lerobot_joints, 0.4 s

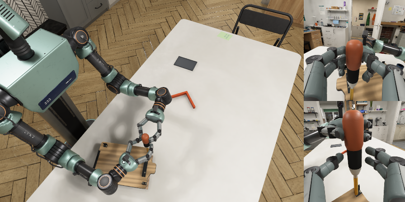R joints 24 -3 77 85 -79 11, 591 14 213, 19 98 0, 98 -18 1, 44, tips 0 -31 146, 12 30 147, -12 30 147. L joints 27 3 82 89 -82 20, 590 26 260, 16 -99 -1, -99 -16 0, 27, tips 0 22 144, 12 -23 146, -12 -23 146. Torso joints 671. Base. Camera 833 -250 1088, -32 46 -83, 86 51 -5
{"right_j1.pos": 24.4, "right_j2.pos": -2.8, "right_j3.pos": 77.1, "right_j4.pos": 85.0, "right_j5.pos": -78.8, "right_j6.pos": 11.1, "right_grip.pos": 35, "right_thumb_x.pos": 0.0, "right_thumb_y.pos": -30.9, "right_thumb_z.pos": 145.7, "right_index_x.pos": 11.5, "right_index_y.pos": 29.9, "right_index_z.pos": 146.7, "right_middle_x.pos": -11.5, "right_middle_y.pos": 29.6, "right_middle_z.pos": 146.5, "left_j1.pos": 27.2, "left_j2.pos": 2.8, "left_j3.pos": 82.0, "left_j4.pos": 89.2, "left_j5.pos": -82.2, "left_j6.pos": 19.6, "left_grip.pos": 22, "left_thumb_x.pos": 0.0, "left_thumb_y.pos": 21.9, "left_thumb_z.pos": 144.3, "left_index_x.pos": 11.5, "left_index_y.pos": -22.5, "left_index_z.pos": 146.0, "left_middle_x.pos": -11.5, "left_middle_y.pos": -22.6, "left_middle_z.pos": 146.1, "t1.pos": 671.2, "forward.pos": 0.0, "left.pos": 0.0, "turn_left.pos": 0.0}

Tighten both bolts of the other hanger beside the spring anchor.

{"right_j1.pos": 24.3, "right_j2.pos": -2.9, "right_j3.pos": 76.3, "right_j4.pos": 85.2, "right_j5.pos": -78.7, "right_j6.pos": 10.2, "right_grip.pos": 26, "right_thumb_x.pos": 0.0, "right_thumb_y.pos": -25.9, "right_thumb_z.pos": 145.7, "right_index_x.pos": 11.5, "right_index_y.pos": 24.9, "right_index_z.pos": 146.7, "right_middle_x.pos": -11.5, "right_middle_y.pos": 24.6, "right_middle_z.pos": 146.5, "left_j1.pos": 27.2, "left_j2.pos": 2.9, "left_j3.pos": 81.2, "left_j4.pos": 89.5, "left_j5.pos": -82.2, "left_j6.pos": 18.7, "left_grip.pos": 10, "left_thumb_x.pos": 0.0, "left_thumb_y.pos": -8.7, "left_thumb_z.pos": 128.5, "left_index_x.pos": 11.5, "left_index_y.pos": 4.5, "left_index_z.pos": 134.2, "left_middle_x.pos": -11.5, "left_middle_y.pos": 2.5, "left_middle_z.pos": 137.0, "t1.pos": 671.3, "forward.pos": 0.0, "left.pos": 0.0, "turn_left.pos": 0.0}
